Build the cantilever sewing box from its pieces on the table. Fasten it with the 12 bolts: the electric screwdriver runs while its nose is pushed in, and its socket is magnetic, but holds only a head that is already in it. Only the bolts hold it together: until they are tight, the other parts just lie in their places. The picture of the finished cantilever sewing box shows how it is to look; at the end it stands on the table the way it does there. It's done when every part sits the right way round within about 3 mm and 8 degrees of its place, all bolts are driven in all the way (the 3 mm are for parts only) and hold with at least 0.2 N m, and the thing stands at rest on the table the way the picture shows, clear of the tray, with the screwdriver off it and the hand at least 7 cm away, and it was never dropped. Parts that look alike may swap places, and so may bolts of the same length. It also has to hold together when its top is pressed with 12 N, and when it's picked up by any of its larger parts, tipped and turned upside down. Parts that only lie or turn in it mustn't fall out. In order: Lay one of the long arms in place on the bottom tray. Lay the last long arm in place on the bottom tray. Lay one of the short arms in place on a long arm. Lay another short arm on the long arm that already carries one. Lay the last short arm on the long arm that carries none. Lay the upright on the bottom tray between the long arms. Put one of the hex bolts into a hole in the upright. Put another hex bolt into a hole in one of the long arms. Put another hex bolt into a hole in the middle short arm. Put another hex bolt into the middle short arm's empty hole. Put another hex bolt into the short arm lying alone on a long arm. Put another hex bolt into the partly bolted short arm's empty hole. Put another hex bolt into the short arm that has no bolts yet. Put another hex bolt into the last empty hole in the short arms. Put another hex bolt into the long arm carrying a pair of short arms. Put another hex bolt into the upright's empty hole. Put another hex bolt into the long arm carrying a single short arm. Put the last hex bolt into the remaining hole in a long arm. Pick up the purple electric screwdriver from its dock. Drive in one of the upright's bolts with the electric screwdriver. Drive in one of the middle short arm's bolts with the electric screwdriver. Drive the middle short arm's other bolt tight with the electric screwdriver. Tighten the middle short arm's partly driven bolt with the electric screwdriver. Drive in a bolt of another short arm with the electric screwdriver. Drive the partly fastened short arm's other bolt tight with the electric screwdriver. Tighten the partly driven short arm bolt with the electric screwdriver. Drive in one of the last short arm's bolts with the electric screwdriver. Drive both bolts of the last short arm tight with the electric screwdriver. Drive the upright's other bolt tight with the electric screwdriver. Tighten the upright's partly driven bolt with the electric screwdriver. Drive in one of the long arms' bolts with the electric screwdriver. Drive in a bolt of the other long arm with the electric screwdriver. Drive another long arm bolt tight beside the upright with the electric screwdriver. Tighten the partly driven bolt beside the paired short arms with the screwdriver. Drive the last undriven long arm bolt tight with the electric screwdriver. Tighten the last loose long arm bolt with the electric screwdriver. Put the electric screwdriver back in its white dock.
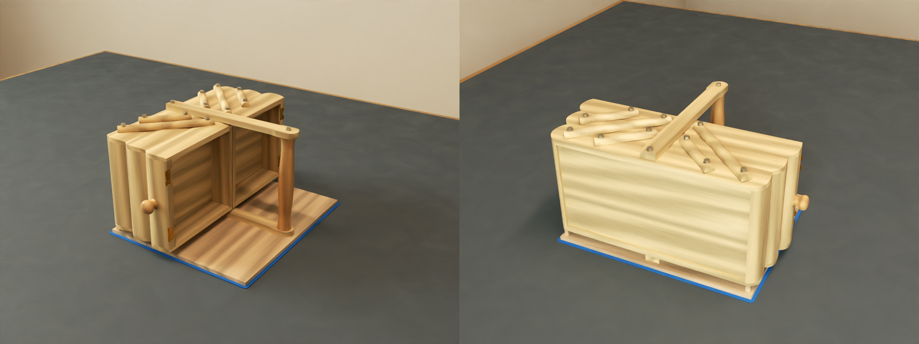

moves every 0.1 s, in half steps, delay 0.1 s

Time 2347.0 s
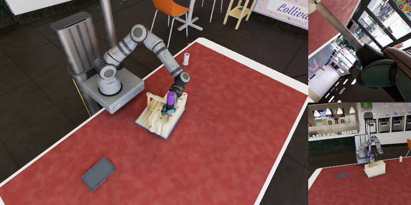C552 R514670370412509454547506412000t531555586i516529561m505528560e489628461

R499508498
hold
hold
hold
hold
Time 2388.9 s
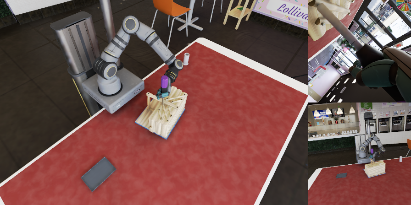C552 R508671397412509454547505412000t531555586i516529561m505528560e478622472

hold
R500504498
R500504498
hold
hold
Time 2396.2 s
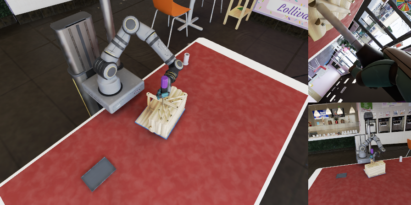C552 R508672396412509454546505412000t531555585i516529561m505528560e478622472

R502496499
R500496498
R500494498
R500492498
R500486498
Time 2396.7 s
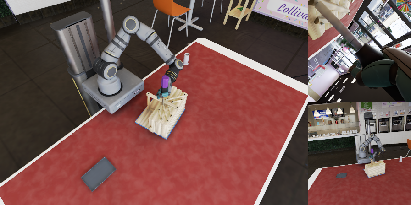C552 R509671397412508454547506412000t531554586i516529561m505528560e478623472

R499482494
R501476480
R506474458t498506496
R515482429i502508483
R520492408
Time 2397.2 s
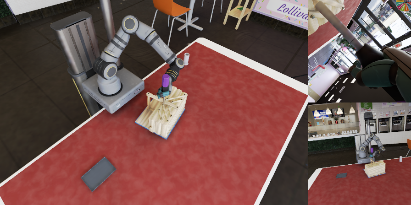C552 R509667394412508454546506412000t531554586i516529561m505528560e478621470

R522500398
R521502404
R514502423
R509500445
R503500468
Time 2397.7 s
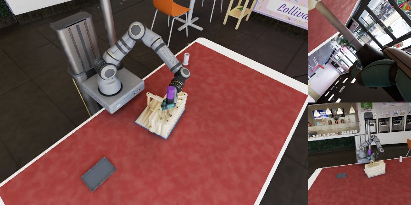C552 R514666374411507455546506411000t531555586i517529561m505528560e487626462

hold
hold
R498498500
hold
Rm499510487
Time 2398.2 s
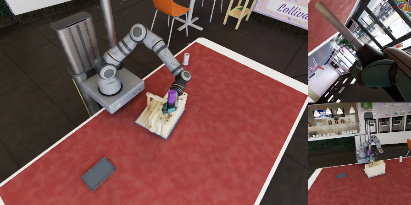C552 R514667370412508454546506412000t531555586i517529561m505528560e489626460

hold
R499498498500500498500
hold
hold
hold
Rm500510487
hold
Rm501510487
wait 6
Ri501508483
hold
hold
hold
hold
hold
Rm500510487
hold
Rt497505497
hold
hold
hold
Rm499510487
R498502500
R498508500498500500500
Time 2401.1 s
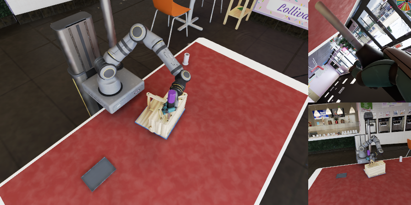C552 R514667370412508454547506412000t530555585i516529561m504528560e489626460

R498514501i502508483
R498514500
R496512499m501510487
R496508499
R496506499
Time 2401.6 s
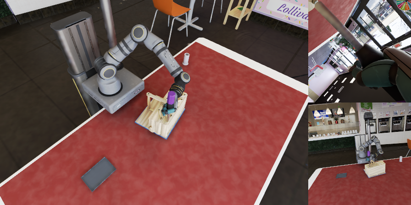C552 R514669370412507454546505412000t530555585i516529561m504528560e490628461

R499504498
hold
R499504498
R499506498t498505497
R499508498
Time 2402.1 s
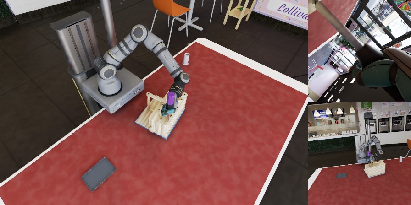C552 R514670370412508454547505412000t530555585i516529561m505528560e490628461

R497508495
R497508495
R497510497
hold
hold
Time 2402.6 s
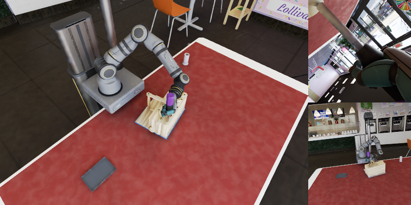C552 R513672370412508454547505412000t530555585i516529561m505528560e490628461

R499504498
hold
hold
hold
R500504498t499505497i503508483
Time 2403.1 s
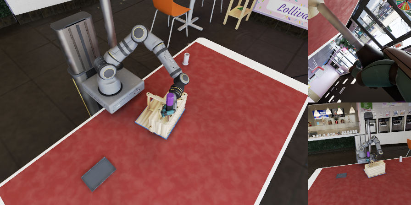C552 R513672370412509454547504412000t530555585i516529561m505528560e490628461

hold
R499504498
hold
hold
Ri502508483
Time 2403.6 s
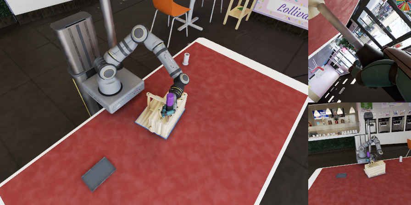C552 R514672370412508453547505412000t531555585i517529561m505528561e490628461

hold
hold
hold
hold
hold
Ri501508483
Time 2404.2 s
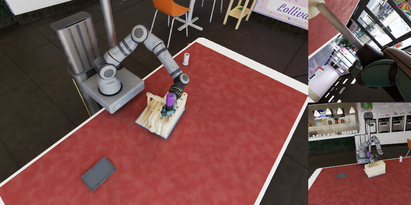C552 R513672370412509454547505412000t531555585i517529561m505528560e490628461

hold
hold
hold
Rm500509487
hold
hold
hold
Rt497505497
Rm500509486
hold
hold
hold
hold
hold
hold
hold
hold
hold
hold
Ri502508483
hold
hold
hold
hold
hold
hold
Rt498505497
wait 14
Ri503508483m501510487
hold
hold
Rt498505497
hold
hold
Rt498505497
Ri502508483m500509487
hold
hold
hold
hold
hold
Ri501508483
R500498498
R500494498m500509487
R502494499
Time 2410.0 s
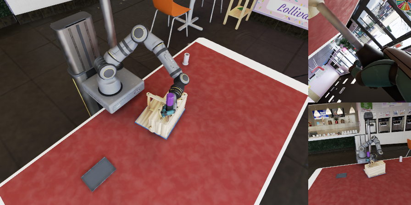C552 R514671370412509454547505412000t531555585i516529561m505528560e490628461

R502496499
R502496500
R500494500
hold
R500492498
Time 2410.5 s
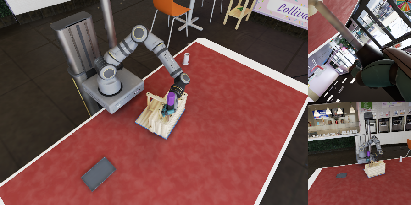C552 R514671370412507454547505412000t531555585i516529561m505528560e490629461

R500490498
R499488498
R498480501
R501476515
R506480543
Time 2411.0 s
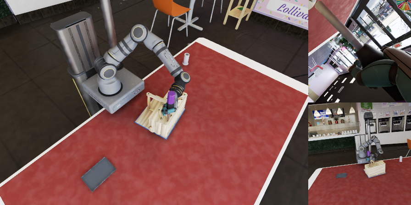C552 R514668370412507454547505412000t531555585i516529561m505528560e489628461

R512490571
R519496593
R523500604
R526500609m499509487
R526502609
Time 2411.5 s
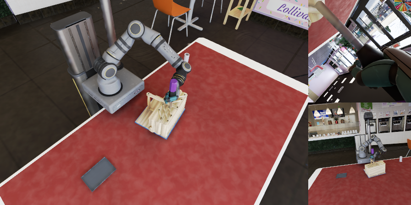C552 R518666388412507453547505412000t531555585i516529561m505528560e485625467

R524500600
R519500585
R516498563
R512498544m501509487
hold
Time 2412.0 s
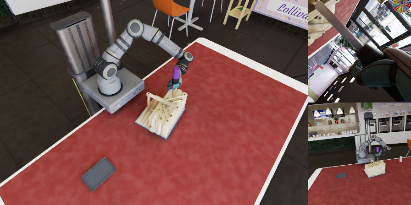C552 R523666408412507453547504412000t531555585i516529561m504528560e482627473

hold
hold
R499500498i502508484
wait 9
Rt497506497
hold
hold
hold
hold
hold
hold
hold
Rt498505497
hold
hold
Ri502508483
hold
hold
hold
hold
hold
Rm499510487
hold
hold
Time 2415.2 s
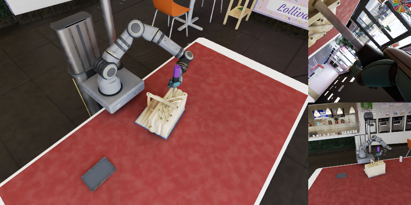C552 R523667410412507454547505412000t531555586i516529561m504528560e483628473

hold
hold
Rm500509487
Ri501508483
Rm501509487
hold
hold
hold
hold
hold
hold
hold
Ri502508483
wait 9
Rt498505496
hold
hold
hold
hold
Rt498504498
hold
R489498493
R477498486
R466498480
R460498478
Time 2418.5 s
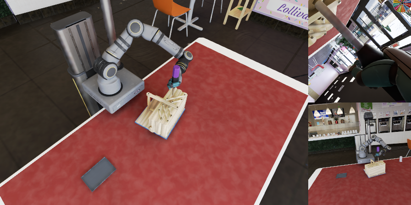C552 R522667409412507454547505412000t531555585i516529561m505528560e482627473

R465500482e482486506
R473502485t498504498
R483504492
R493504494m500510487
R497504497
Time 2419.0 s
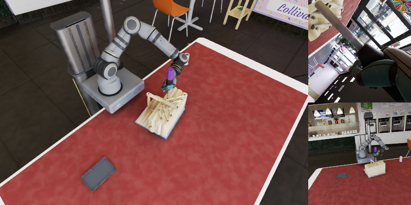C552 R515667406412507454547505412000t531555585i516529561m505528560e478624474

R499504498
R499504498
R499502498
R499502498
hold
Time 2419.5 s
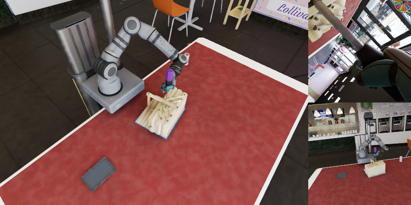C552 R514668406412507454547505412000t531555585i516529561m505528560e478624474

R498500500
Rt498505498
R498500501
R498500500500500500500
R498500500
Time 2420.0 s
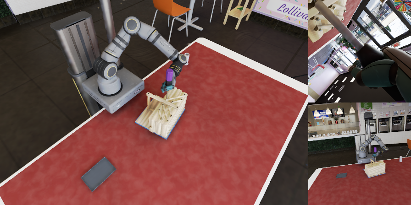C552 R514669406412507454547504412000t531555586i516529561m505528560e478624474

hold
R498500500
hold
Rt497505496
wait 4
Rm499509487
hold
hold
hold
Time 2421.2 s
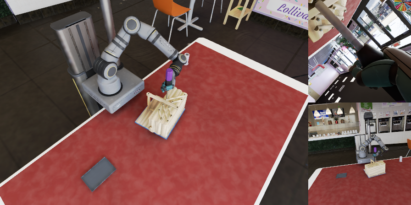C552 R514669406412507454546504412000t530555585i516529561m504528560e478624474

Ri502508484
R499500498
R499502498m501510487
R499504498
Rt498505498
R498504500
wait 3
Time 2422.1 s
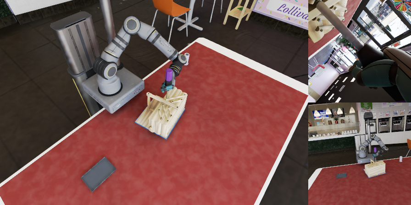C552 R514669407412508454546504412000t530555586i516529561m505528560e478624474

hold
Rt498505497
R500502498
R502500499
hold
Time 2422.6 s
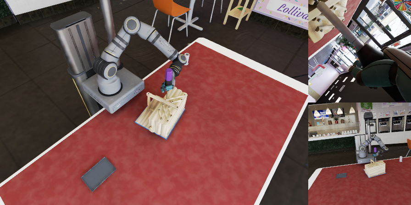C552 R514669407412508454546504411000t531555586i516529561m505528560e478624475

R502498499
hold
hold
hold
hold
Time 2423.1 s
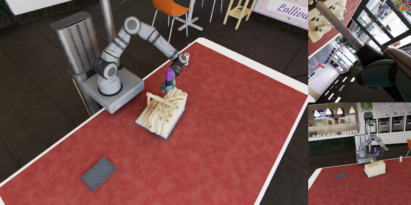C552 R514669407412507454546504411000t531555586i516529561m505528560e478625474

hold
hold
hold
Rm499510487
Ri501508483
